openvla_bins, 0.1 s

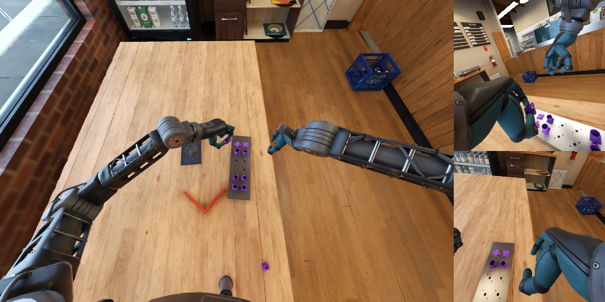R 164 -21 594, -43 45 78, 37 -70 61, 19, tips 17 23 106, 17 71 107, 6 43 74, -10 41 66. L 0 -39 608, 40 42 81, -69 72 -3, 9, tips 18 -30 107, 18 -62 108, 7 -45 62, -10 -43 55. Base. Head 7 65. Camera 684, 0 -42 -91

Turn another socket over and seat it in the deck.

127 126 127 125 118 137 51 128 128 128 128 128 128 128 128 128 128 128 128 131 128 127 126 138 122 0 128 128 128 128 128 128 128 128 128 128 128 128 128 128 128 128 128
